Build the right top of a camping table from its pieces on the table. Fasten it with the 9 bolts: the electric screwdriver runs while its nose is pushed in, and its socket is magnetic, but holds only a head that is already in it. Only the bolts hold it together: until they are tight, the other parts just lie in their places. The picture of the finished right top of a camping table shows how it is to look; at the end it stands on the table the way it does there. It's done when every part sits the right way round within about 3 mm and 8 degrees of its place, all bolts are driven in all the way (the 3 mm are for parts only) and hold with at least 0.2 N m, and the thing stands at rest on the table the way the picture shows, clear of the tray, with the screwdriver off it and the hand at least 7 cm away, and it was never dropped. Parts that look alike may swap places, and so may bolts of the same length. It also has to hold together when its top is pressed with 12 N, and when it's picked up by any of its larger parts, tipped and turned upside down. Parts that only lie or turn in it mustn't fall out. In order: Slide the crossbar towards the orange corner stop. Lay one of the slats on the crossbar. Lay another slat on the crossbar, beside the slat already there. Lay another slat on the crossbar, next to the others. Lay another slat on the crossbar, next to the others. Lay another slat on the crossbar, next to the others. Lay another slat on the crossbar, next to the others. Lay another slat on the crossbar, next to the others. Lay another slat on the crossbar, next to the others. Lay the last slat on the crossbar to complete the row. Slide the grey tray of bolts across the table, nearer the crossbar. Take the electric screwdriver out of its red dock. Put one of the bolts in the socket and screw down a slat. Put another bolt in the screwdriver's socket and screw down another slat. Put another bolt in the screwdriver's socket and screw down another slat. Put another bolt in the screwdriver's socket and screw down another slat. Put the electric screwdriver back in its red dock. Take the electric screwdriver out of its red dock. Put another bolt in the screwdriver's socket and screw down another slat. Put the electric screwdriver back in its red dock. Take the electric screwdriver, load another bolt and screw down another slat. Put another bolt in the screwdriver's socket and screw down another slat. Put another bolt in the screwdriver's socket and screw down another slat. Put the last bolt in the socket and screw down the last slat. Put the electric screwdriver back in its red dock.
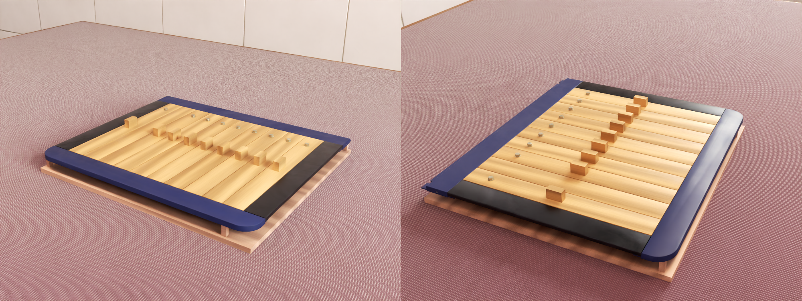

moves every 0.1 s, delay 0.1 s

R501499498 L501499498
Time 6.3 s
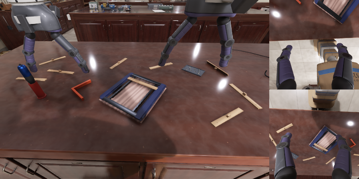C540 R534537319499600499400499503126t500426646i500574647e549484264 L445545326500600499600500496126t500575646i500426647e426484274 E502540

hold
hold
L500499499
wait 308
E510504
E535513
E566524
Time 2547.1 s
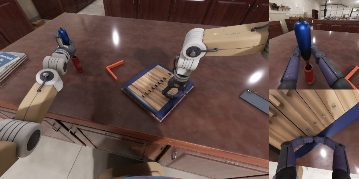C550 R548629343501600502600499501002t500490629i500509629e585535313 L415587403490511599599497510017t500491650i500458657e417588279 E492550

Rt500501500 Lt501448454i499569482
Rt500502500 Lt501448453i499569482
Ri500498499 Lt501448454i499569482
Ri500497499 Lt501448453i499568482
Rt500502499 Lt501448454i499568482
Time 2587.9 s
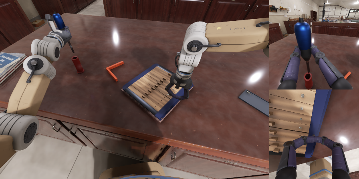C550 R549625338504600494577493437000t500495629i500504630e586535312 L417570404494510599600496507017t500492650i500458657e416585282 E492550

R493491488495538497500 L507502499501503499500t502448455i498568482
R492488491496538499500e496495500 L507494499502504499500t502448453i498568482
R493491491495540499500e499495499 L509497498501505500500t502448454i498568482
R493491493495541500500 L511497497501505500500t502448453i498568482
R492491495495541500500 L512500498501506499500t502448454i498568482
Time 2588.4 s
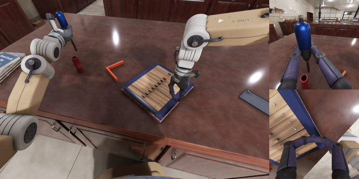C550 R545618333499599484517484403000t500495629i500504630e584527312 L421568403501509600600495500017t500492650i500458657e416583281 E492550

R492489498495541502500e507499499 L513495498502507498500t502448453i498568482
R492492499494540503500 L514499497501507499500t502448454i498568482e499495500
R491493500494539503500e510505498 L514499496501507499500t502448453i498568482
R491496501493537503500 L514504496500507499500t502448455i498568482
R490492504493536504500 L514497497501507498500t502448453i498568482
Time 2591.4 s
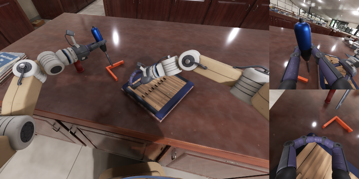C550 R491618362423558527520482596000t500495629i500505630e585571307 L463577382572504569565464433017t500492650i500458657e414585281 E492550

R486501508497510509500i500491494 L506500490498505498500t502448453i498568482
R487500507498508508500t500506497 L505499491498504498500t502448454i498568482
R488500507498508508500t500506496i500490493 L505500492498504498500t502448453i498568482
R488500507498507508500i500489493 L505500492499504498500t502448454i498568482
R489501507498507508500t500507496i500488492 L504499493499503499500t502448453i498568482
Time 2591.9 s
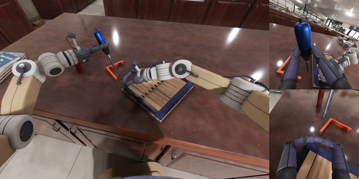C550 R484619367420548536537492593000t500496629i500505630e580578305 L466578378578504563558459430017t500491650i500458657e414584281 E492550

R490500505499506507500t500507495 L503499493499503499500t502448454i498568482
R492500504499505506500t500508495i500487491 L503498494t502448453i498568482
R494499503499503505500i500486490 L503498495499502499500t502448454i498568481
R496499503500502504500t500509494i500485490 L503498495t502448453i498568481
R497498501500502503500i500484489 Lt502448455i498568481
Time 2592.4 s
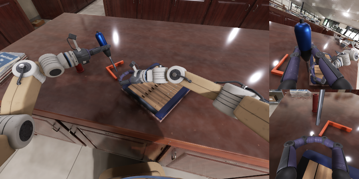C550 R480619370419541541544498590000t500496629i500505630e577581303 L467579376580504560555456429016t500492650i500459657e413584281 E492550

Rt500510493 Lt502448453i498568481
R500498499i500483488 L500498498t502448454i498567481
Ri500482487 Lt502447453i498567481
Rt500511492 Lt502448454i498567481
Ri500481486 Lt502448453i498567481
Rt500512491i500481485 Lt502448454i498567481
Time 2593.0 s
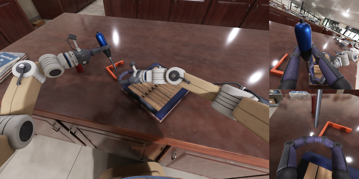C550 R480619370418540542545499589000t500496629i500504630e576582303 L467579376580504560555456429015t500492650i500460657e413584281 E492550

Ri500480485 Lt502448453i498567481
Rt500513490i500479484 Lt502448454i498567481
Ri500479483 Lt502448453i498567481
Rt500514490i500478483 Lt502448454i498567481
Rt500514489i500478482 Lt502448453i498567481 B499497501
Rt500515489i500477481 Lt502448455i498567481 B495488503
Rt500515488i500476480 Lt502448453i498567481 B490475507
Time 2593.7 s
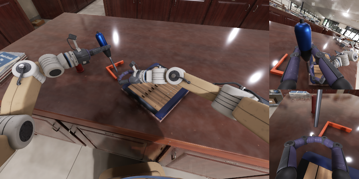C550 R480619370419540542545499589000t500496629i500504630e576582302 L467579376580503560555456429015t500492650i500460657e414584281 E492550

Lt502448455i498567481 B485463510
Rt500516487i500475479 Lt502448453i498567481 B481454513
Lt502448455i498567481 B478447514
Lt502448453i498567481 B477444515
Lt502448454i498567481 B478444515
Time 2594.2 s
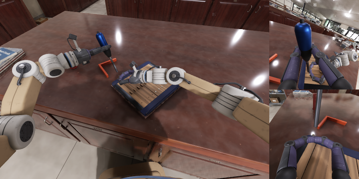C550 R480619370418540542545499589000t500497629i500504630e576582303 L467579376580504560555456429015t500492650i500460657e414585281 E492550

Lt502448453i498567481 B480449514
Lt502448455i498567481 B482455512
Lt502448453i498567481 B486466509
Lt502448455i498567481 B491480506
Lt502448453i498567481 B496491503
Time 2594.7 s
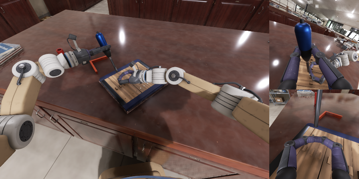C550 R479619370418540542545499589000t500497629i500504630e573582303 L467579376580504560555457429015t500492650i500460657e411584282 E492550

Lt502448455i498567481 B495490503
Lt502448453i498567481 B490480505
Lt502448455i498567481 B484468509
Lt502448453i498567481 B479457512
Lt502448455i498567481 B475450514
